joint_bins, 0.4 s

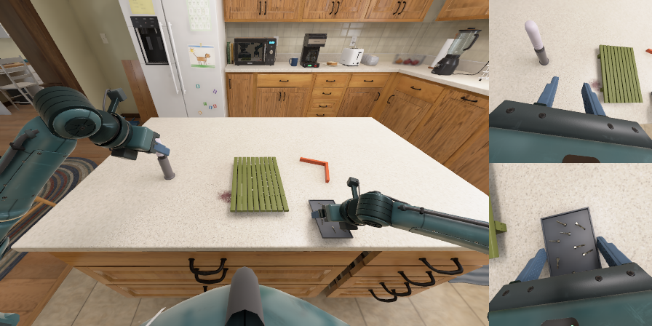R joints 59 71 -86 122 39 -59 -115, 441 -293 26, 50 0 -87, 0 -100 1, 96. L joints 50 50 -26 125 55 -98 -144, 491 246 261, 64 -11 -76, -17 -98 0, 45. Torso joints 340. Base. Head 0 39. Camera 116 0 520, 78 0 -63, 0 -100 0

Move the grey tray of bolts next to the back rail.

125 128 127 126 124 133 130 199 128 128 128 128 128 128 128 104 128 128 128 128 128 128
